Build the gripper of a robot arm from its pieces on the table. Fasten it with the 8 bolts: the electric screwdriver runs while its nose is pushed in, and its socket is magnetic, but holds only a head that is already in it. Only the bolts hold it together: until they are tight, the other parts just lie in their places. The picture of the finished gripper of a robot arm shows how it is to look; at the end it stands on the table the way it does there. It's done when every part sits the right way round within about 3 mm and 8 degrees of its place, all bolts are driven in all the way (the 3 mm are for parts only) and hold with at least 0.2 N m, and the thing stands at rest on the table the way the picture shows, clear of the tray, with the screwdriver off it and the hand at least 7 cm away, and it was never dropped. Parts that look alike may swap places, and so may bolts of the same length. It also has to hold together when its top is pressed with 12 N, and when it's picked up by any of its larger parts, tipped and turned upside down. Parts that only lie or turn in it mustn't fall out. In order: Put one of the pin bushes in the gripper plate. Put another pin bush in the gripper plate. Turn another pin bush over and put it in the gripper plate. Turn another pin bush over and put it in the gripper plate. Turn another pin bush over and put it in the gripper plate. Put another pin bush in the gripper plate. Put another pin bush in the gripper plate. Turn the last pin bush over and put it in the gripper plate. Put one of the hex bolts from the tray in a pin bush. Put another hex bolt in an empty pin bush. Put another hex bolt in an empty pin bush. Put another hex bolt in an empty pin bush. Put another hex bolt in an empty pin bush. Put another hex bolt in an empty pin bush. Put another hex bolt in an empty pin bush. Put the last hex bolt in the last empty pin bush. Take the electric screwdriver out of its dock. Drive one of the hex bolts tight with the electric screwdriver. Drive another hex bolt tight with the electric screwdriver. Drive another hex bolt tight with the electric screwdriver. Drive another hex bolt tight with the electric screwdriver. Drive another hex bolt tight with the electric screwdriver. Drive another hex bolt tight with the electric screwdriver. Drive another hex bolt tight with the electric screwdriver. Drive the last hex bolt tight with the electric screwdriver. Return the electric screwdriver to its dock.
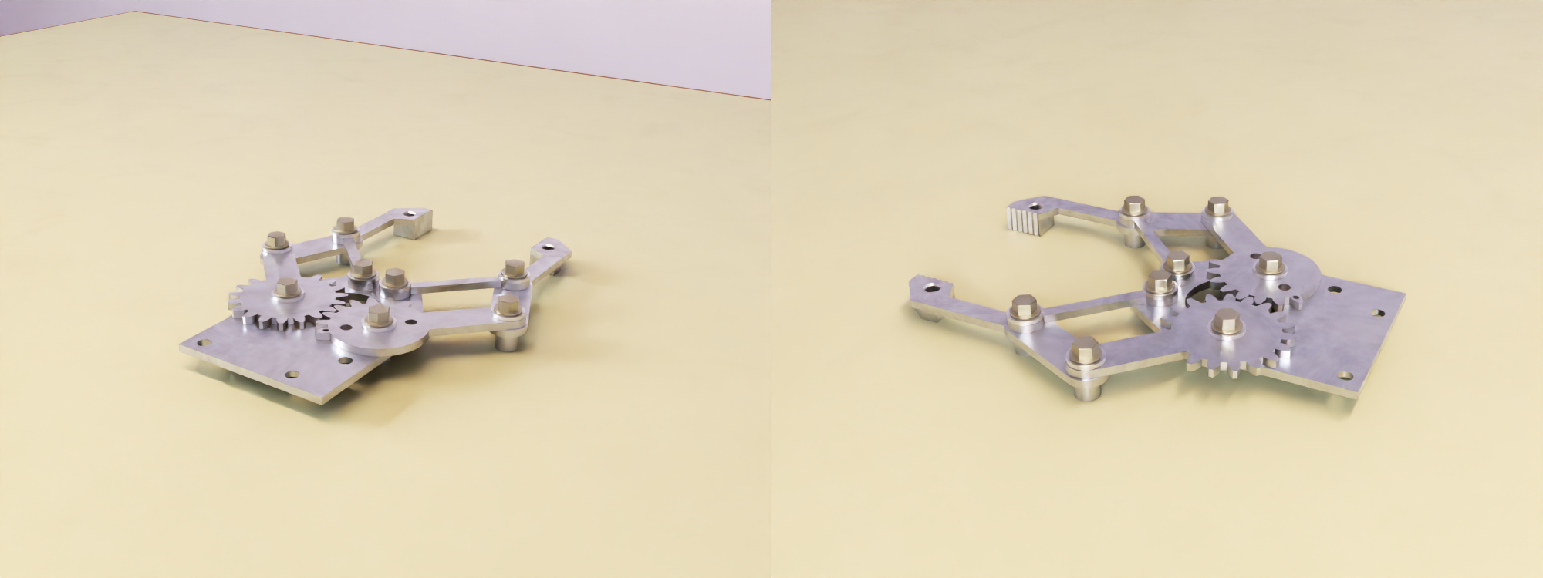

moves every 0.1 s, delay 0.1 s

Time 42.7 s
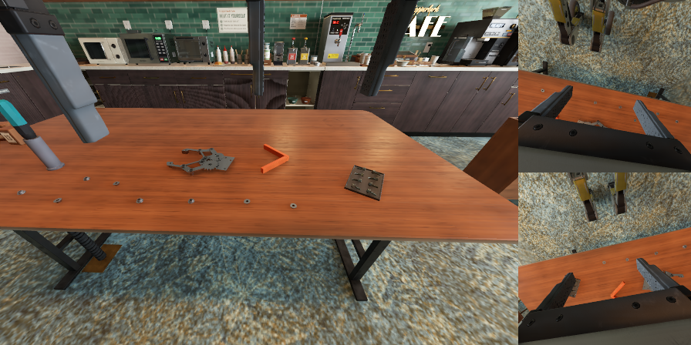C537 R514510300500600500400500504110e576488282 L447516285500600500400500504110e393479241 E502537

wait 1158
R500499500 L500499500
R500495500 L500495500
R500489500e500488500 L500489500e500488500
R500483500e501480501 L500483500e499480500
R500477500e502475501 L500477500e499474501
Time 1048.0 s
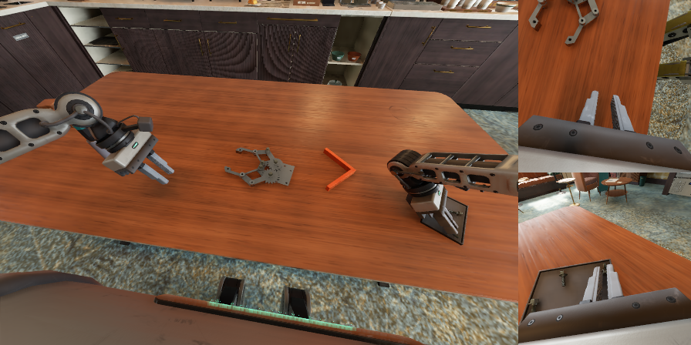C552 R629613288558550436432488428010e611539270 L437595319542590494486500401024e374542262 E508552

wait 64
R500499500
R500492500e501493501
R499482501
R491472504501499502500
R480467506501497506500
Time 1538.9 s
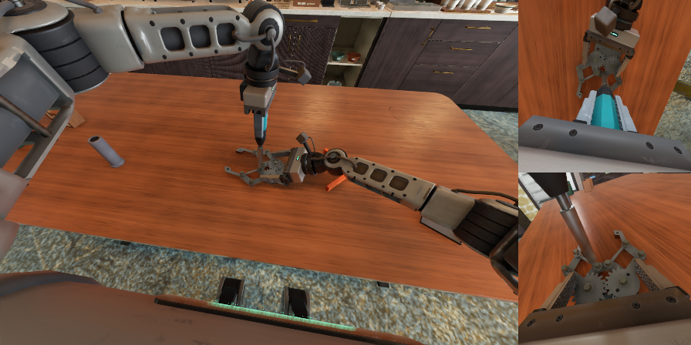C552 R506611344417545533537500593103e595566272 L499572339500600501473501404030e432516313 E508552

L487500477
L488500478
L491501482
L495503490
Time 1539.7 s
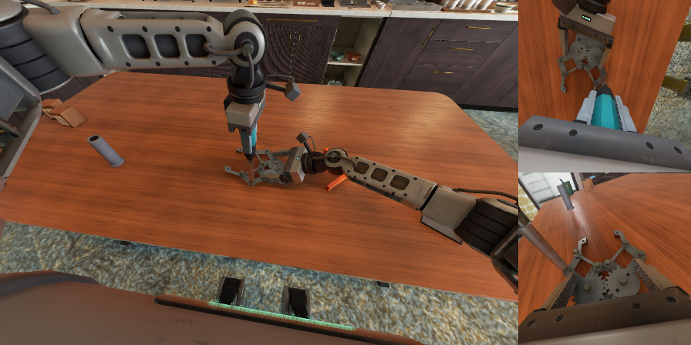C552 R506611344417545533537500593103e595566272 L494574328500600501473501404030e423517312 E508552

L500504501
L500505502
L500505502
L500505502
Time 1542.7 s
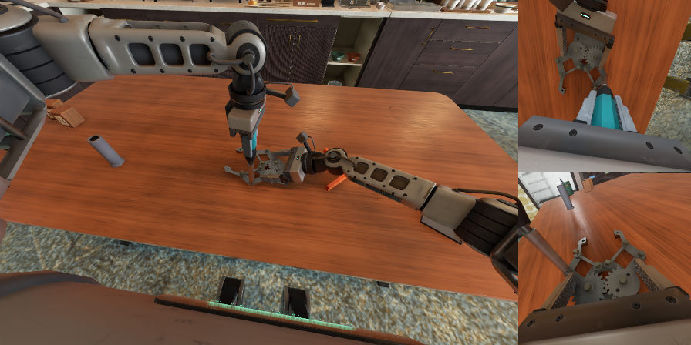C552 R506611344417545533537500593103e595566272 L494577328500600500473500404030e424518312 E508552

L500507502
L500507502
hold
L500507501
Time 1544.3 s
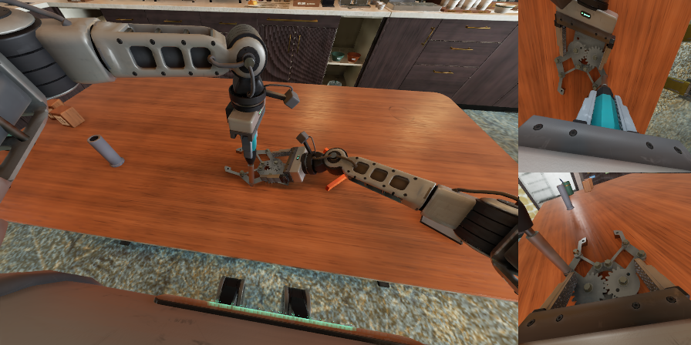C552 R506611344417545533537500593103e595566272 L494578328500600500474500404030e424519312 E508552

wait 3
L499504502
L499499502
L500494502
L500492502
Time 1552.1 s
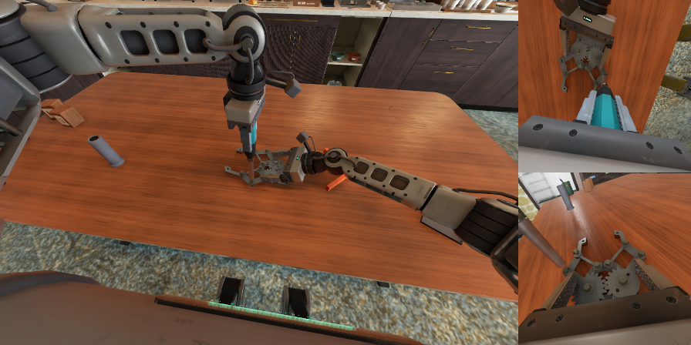C552 R506611344417545533537500593103e595566272 L493572328500600500473500404030e423516311 E508552

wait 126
L497500504
L492500508
L487501513
L485501517
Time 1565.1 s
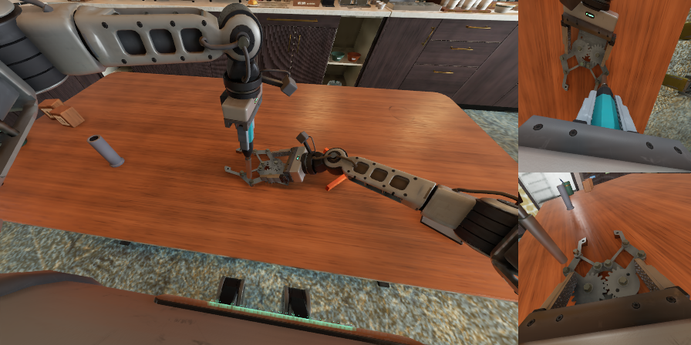C552 R506611344417545533537500593103e595566272 L490572331500600500473500404030e421517311 E508552

L485501516
L488502513
L493503508
L498504504
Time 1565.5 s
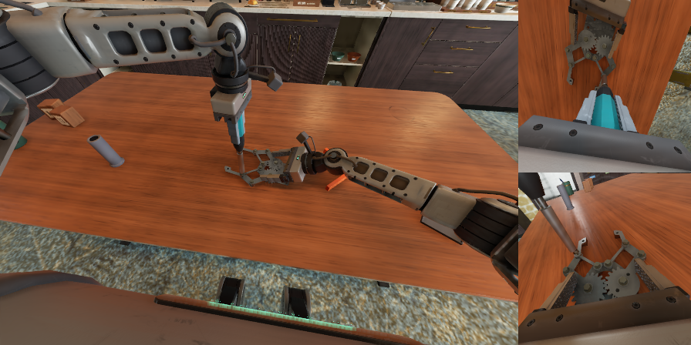C552 R506611344417545533537500593103e595566272 L485573336500600500473500404030e418518310 E508552

L500505502e500498500
L500504502
L500504501
hold
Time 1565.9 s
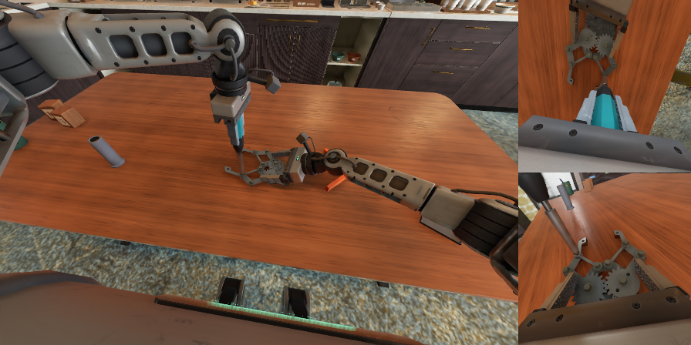C552 R506611344417545533537500593103e595567272 L485575336500600500473500404030e418518310 E508552

L500505501
hold
hold
L500505502
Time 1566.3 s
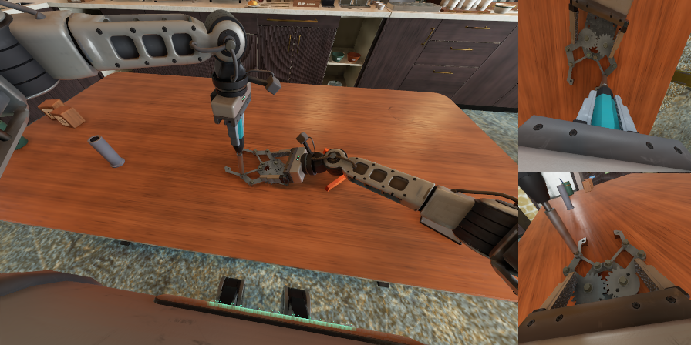C552 R506611344417545533537500593103e595567272 L485575336500600500473500404030e418518310 E508552

L500506502
hold
L500503501
L500504501
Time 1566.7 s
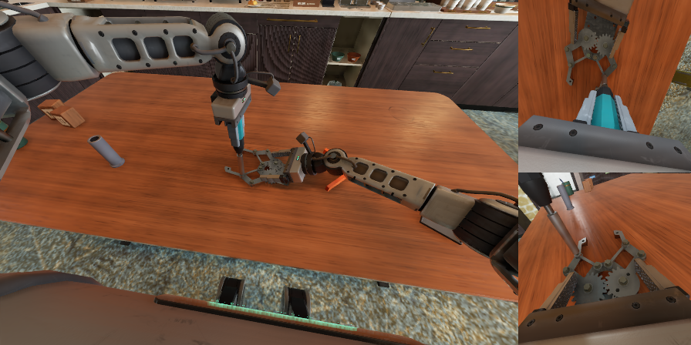C552 R506611344417545533537500593103e595567272 L485576336500600500473500404030e418518310 E508552

hold
L500504501
hold
L500504501
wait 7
L499505501
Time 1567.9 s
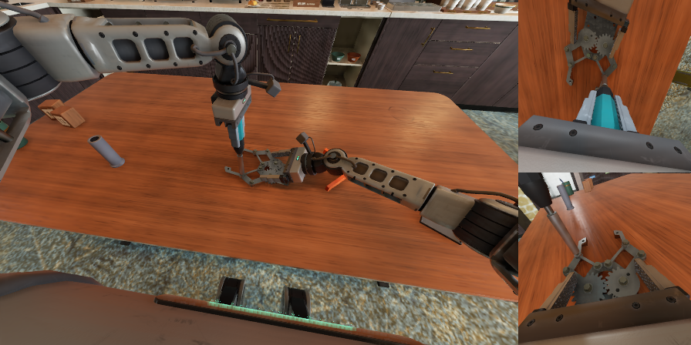C552 R506611344417545533537500593103e595567272 L485576336500600500473501404030e418518310 E508552

hold
L500506501
L500507501
L500507502
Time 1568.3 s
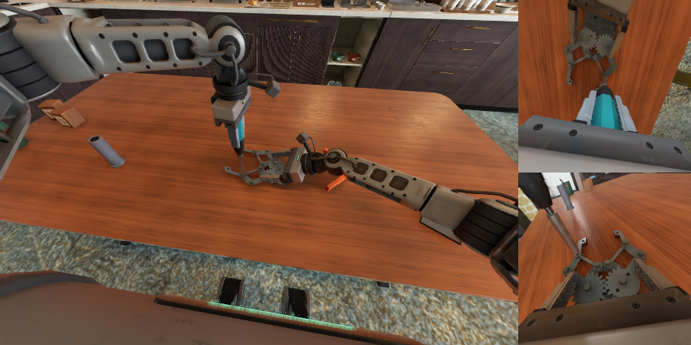C552 R506611344417545533537500593103e595567272 L485577336500600501473501404030e418519310 E508552

L500507502
L500507502
hold
L499507502
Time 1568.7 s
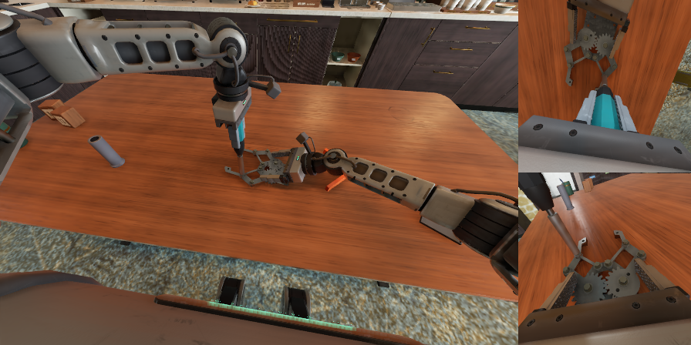C552 R506611344417545533537500593103e595567272 L485577336500600500473500404030e418519310 E508552

hold
L500507502
L500507501
L500507501
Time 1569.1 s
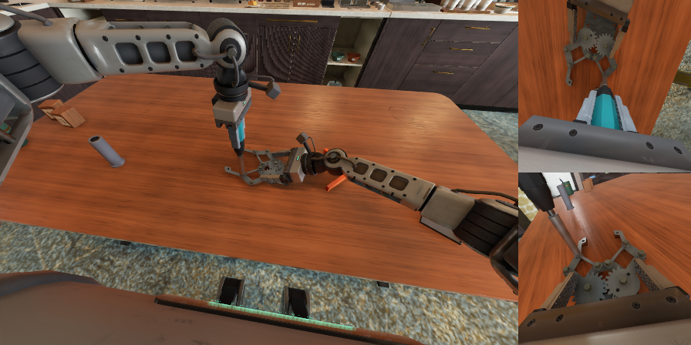C552 R506611344417545533537500593103e595567272 L486578336500600500473500404030e419519310 E508552

L499508501
hold
hold
L500508502
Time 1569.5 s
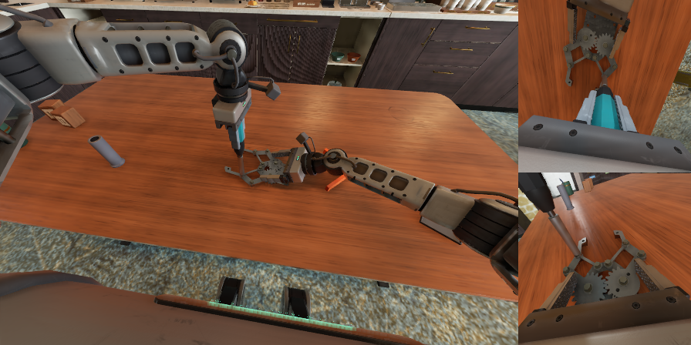C552 R506611344417545533537500593103e595567272 L485578336500600500473500404030e418519310 E508552

hold
hold
L499507501
hold
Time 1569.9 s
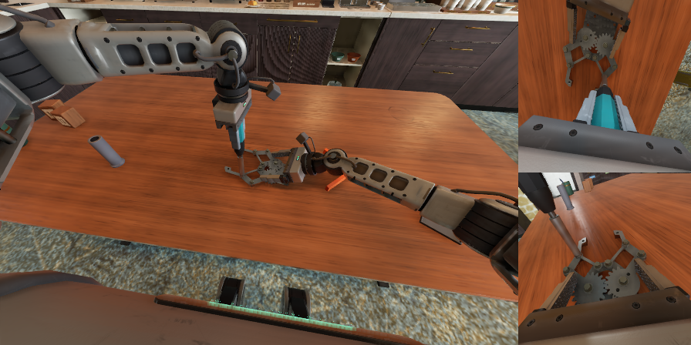C552 R506611344417545533537500593103e595567272 L485578336500600500473500404030e418520310 E508552

hold
hold
hold
hold
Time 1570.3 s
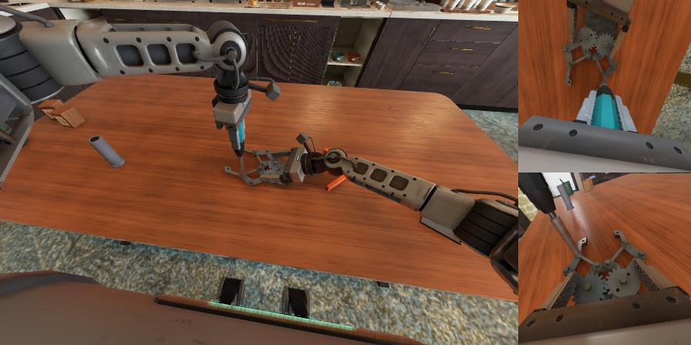C552 R506611344417545533537500593103e595567272 L485578336500600500474500404030e418520310 E508552

hold
hold
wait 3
L500503501
L499499502
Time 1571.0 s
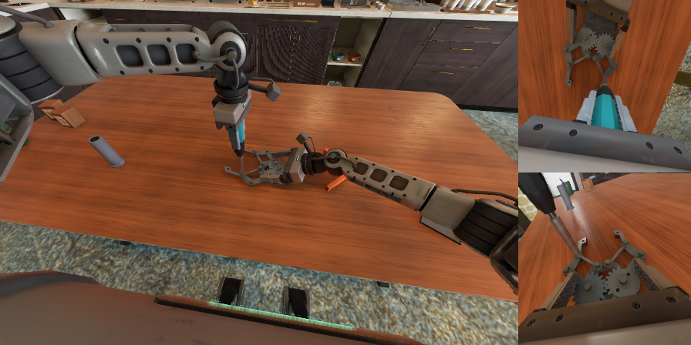C552 R506611344417545533537500593103e595567272 L485578336500600500473500404030e418519310 E508552

L499495502
L500492501
L500488501
L501488501
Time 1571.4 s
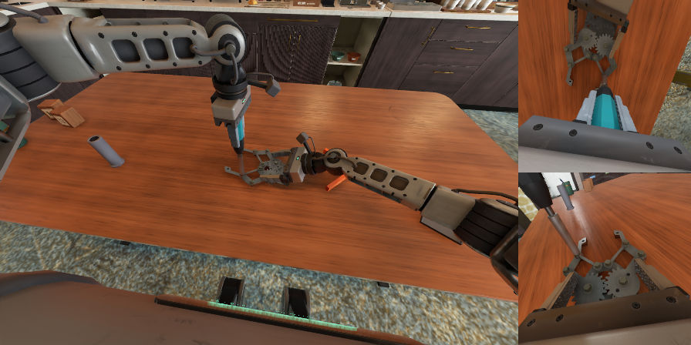C552 R506611344417545533537500593103e595566272 L485575336500600500473500404030e418518310 E508552

L501493502
L501497502
hold
L500500501
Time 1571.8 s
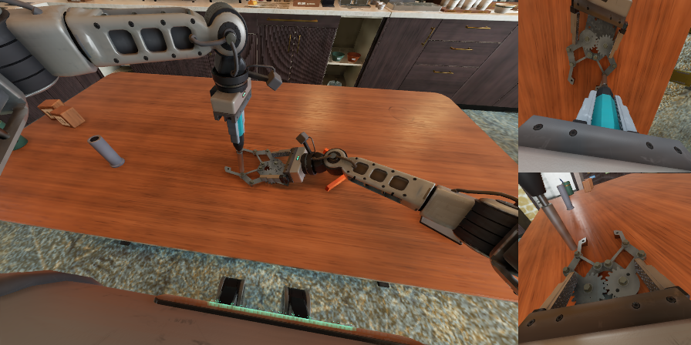C552 R506611344417545533537500593103e595567272 L486573336500600500473500404030e419517310 E508552

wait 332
L499494501
L497485501
L485481503500501500500
L468484505500503500500
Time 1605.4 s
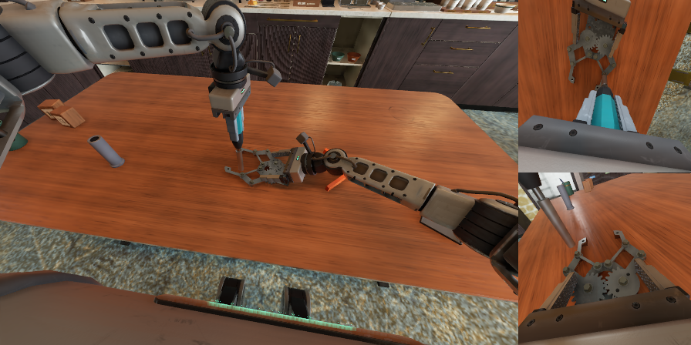C552 R506611344417545533537500593103e595567272 L484568336500600500473501404030e416515309 E508552

L455488508500504500500
L450490510499504500500
L448491510499504500500
L447491509500505500500e469499478
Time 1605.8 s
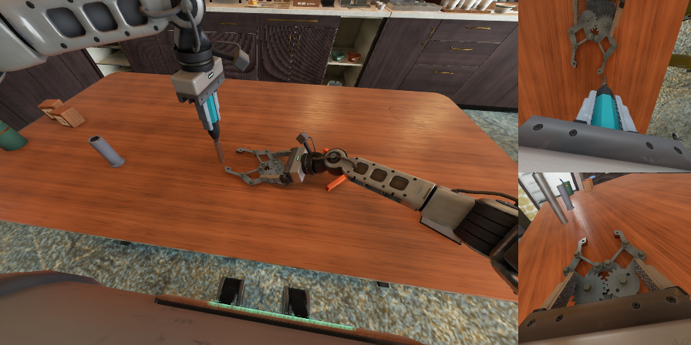C552 R506611344417545533537500593103e595567272 L462563340501600500467500406030e401515301 E508552

L448491508500505501500
L448491509500504501500
L448492510500504500500
L449492510500504500500
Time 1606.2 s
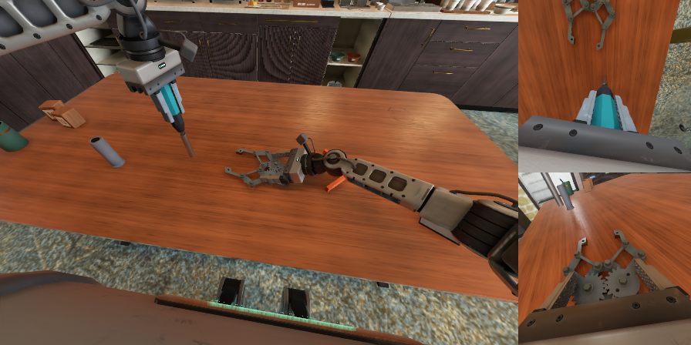C552 R506612344417545533537500593103e594567272 L442560343500600501461501408030e390517291 E508552

R503513496 L450491509500505501500
R503505496 L450489508500505501500
R502494497 L449489508499504500500
R500482498 L448491508500504500500
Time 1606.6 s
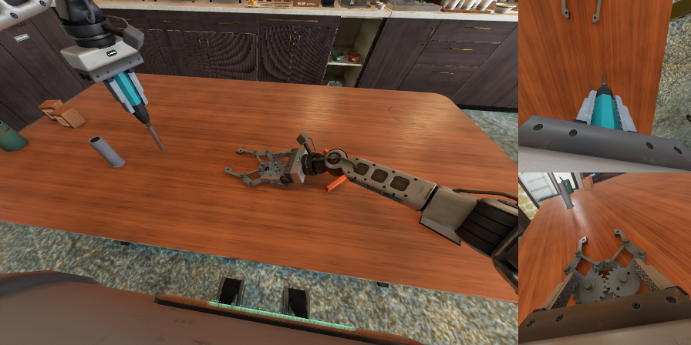C552 R507611342418548532537501593103e596564272 L416555347501600500454500411030e384517284 E508552

R504471499 L449491508500505501500
R511468495 L449491508500505501500
R520466493 L450492509500504500500e500494498
R525464491 L448492508501504501500
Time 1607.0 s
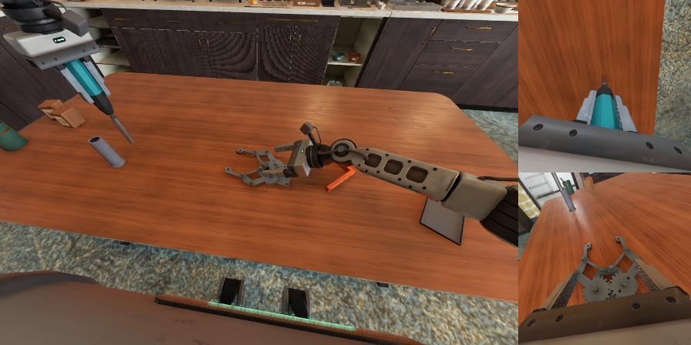C552 R511597341419549532537500593103e604555271 L394552350501600500448500414030e383516282 E508552

R523468491 L450490508501504501500
R517475493 L454490507500504501500
R511484496 L463492507500504501500
R507491498 L474495505
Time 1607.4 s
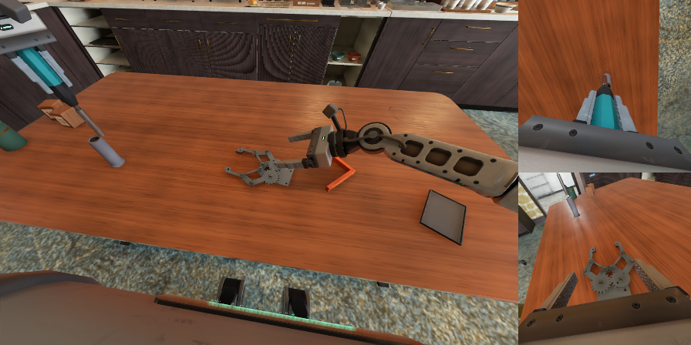C552 R519586338419549532537500593103e611548266 L375548353501600500444500417030e386514285 E508552

R505494498 L484500504500502501500
R504495498 L492504502
L497506501
R501499499 L499504500
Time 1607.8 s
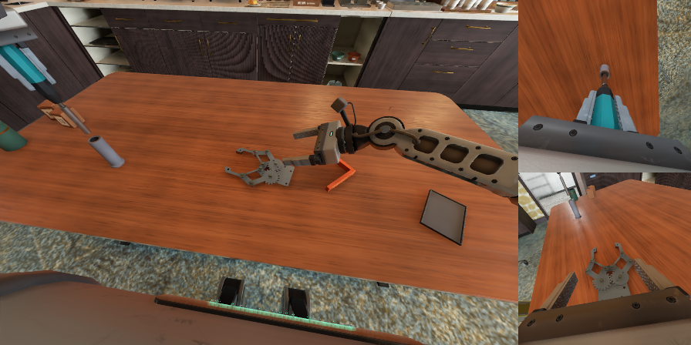C552 R521584337419549532537501593103e612547265 L369549354500600500442500419030e387513287 E508552

L500502500
hold
hold
hold
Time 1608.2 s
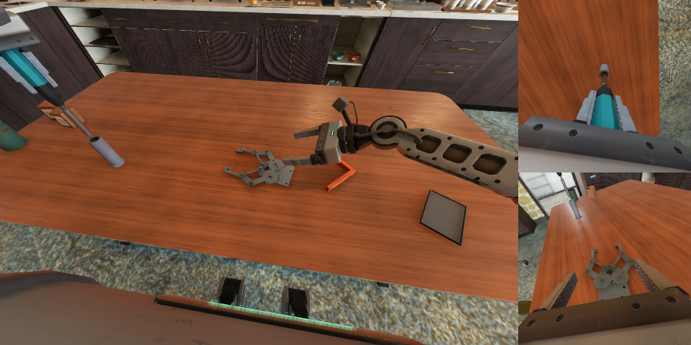C552 R521584337419549532537501593103e612547265 L369550354500600500442500419030e387514287 E508552

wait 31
L501502500
L501506499
L500511498
L500513499
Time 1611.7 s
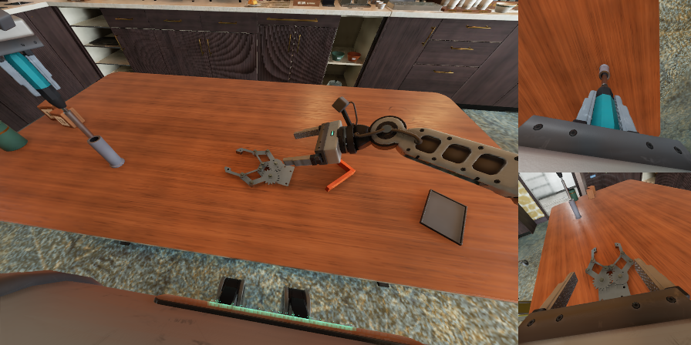C552 R521584337419549532537501593103e612547265 L369554354500600500442500419030e386515286 E508552

L500514499
L500514500
L500518500
L500524499
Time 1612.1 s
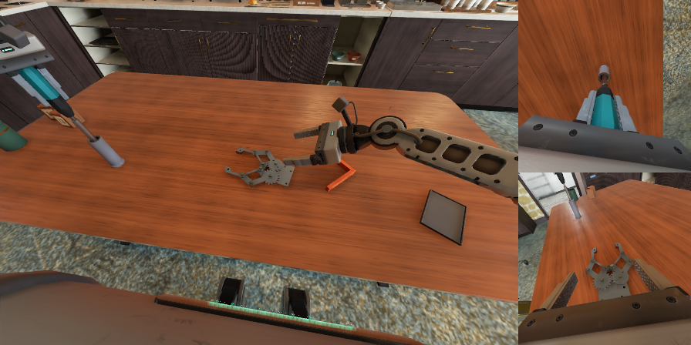C552 R521584337419549532537501593103e612547265 L369560354500600500442500419030e385518284 E508552

L501527499
L501527499
L501525499
L501521500
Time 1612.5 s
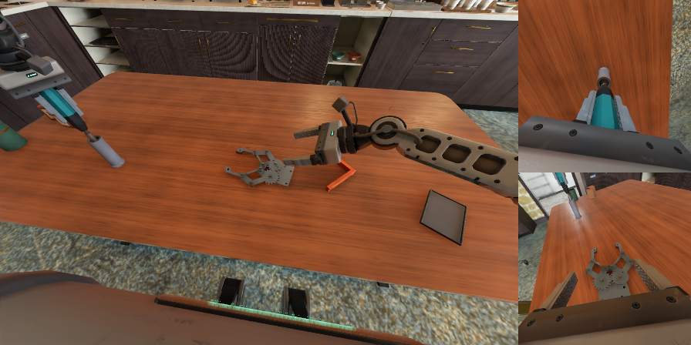C552 R521584337419549532537501593103e612547265 L369574353500600500442500419030e383523283 E508552

L501515501
L500509501
L499505501
L499505500
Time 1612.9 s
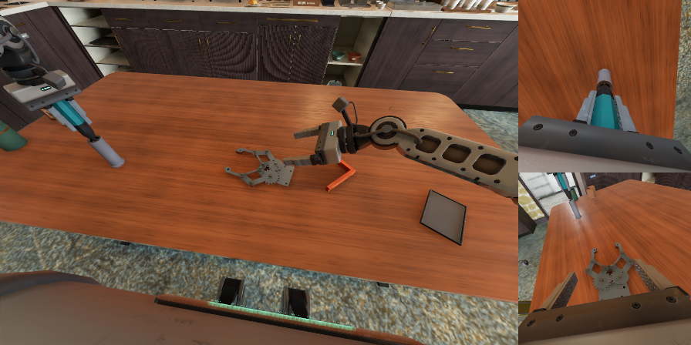C552 R521584337419549532537501593103e612547265 L369578354500600500442500419030e383524283 E508552

L500505499
L500505500
L500504500
L500504500
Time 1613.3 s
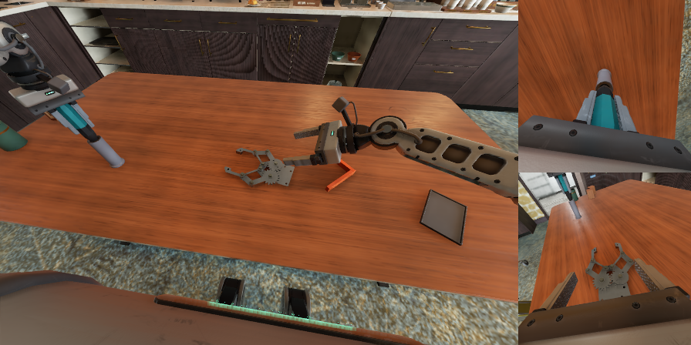C552 R521584337419549532537501593103e612547265 L369581354500600500442500419030e383525283 E508552

hold
L500500499
hold
hold
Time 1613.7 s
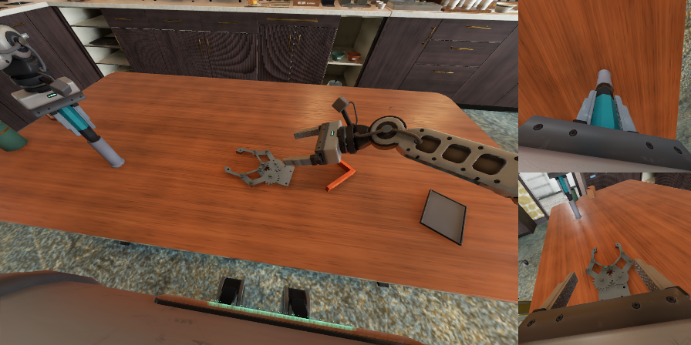C552 R521584337419549532537501593103e612547265 L369581354500600500442500419030e383526283 E508552

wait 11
L500500500
L500502500500500500518
hold
hold
hold
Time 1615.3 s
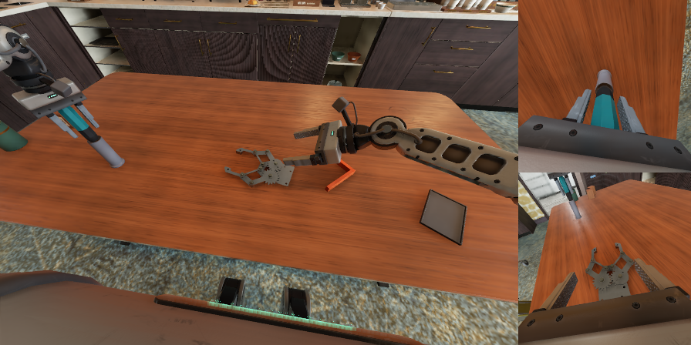C552 R521584337419549532537501593103e612547265 L369582354500600500442500419048e383526283 E508552

hold
L500495500
L499487500
L500478500
L501472500
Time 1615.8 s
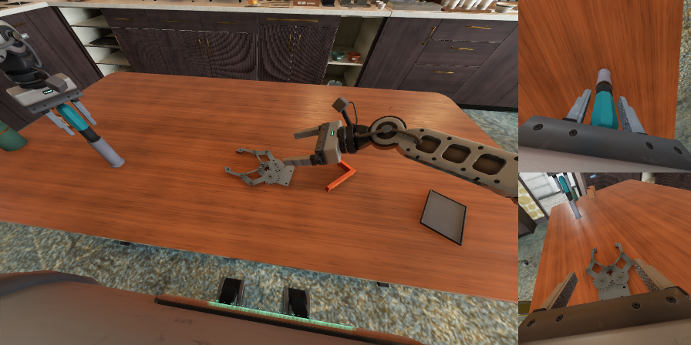C552 R521584337419549532537501593103e612547265 L369575354500600500442500419048e383524283 E508552

L501469501
L500469501
L500470501
L500471501
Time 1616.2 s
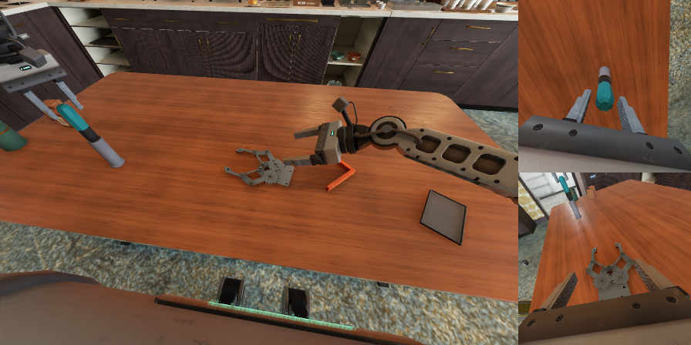C552 R521584337419549532537501593103e612547265 L369563354500600500442500419048e384520284 E508552

L500475500
L500481499
L500490499
hold
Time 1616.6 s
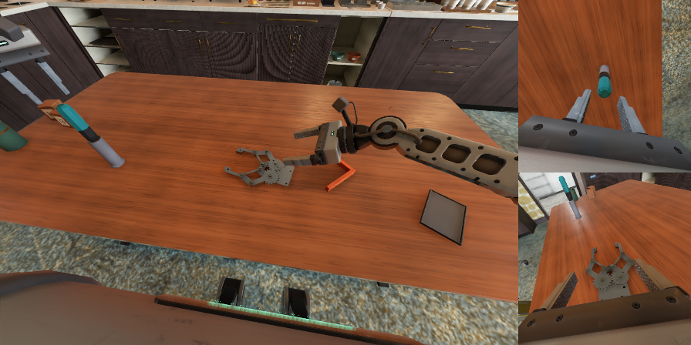C552 R521584337419549532537501593103e612547265 L369554354500600500442500419048e386517286 E508552

L500500500
hold
hold
hold
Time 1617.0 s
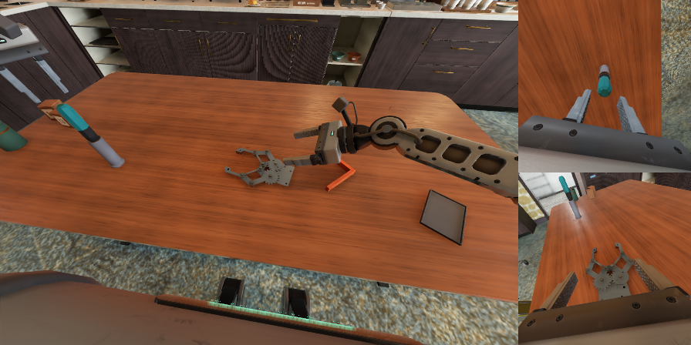C552 R521584337419549532537501593103e612547265 L369554354500600500442500419048e386517286 E508552

hold
hold
hold
hold
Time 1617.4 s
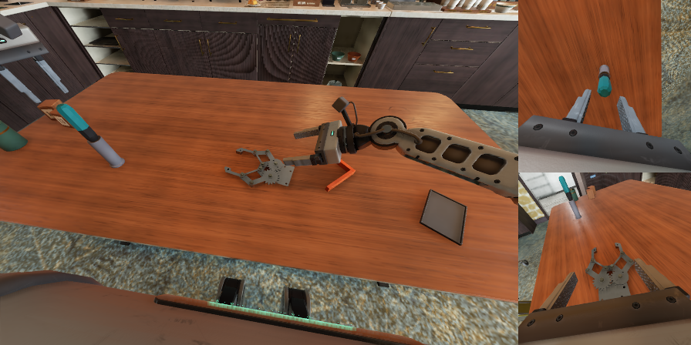C552 R521584337419549532537501593103e612547265 L369555354500600500442500419048e386517286 E508552

done
